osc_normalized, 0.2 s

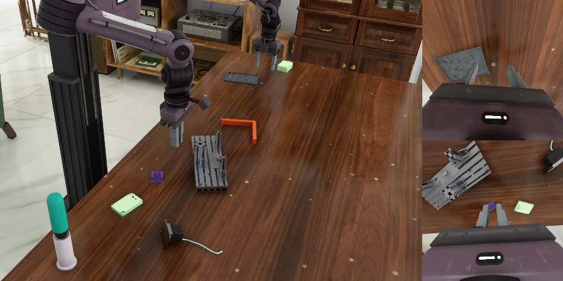R 455 -301 173, 0 0 -100, -1 -100 0, 16. L 495 563 79, 0 1 -100, 99 -16 -1, 65. Base. Camera 903 -1283 873, -28 79 -54, 93 36 4

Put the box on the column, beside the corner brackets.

[-0.004, -0.016, -0.003, 0.005, -0.001, 0.000, 0.71, -0.005, -0.016, 0.012, 0.005, -0.001, 0.000, -0.18, 0.040, 0.133, -0.001]
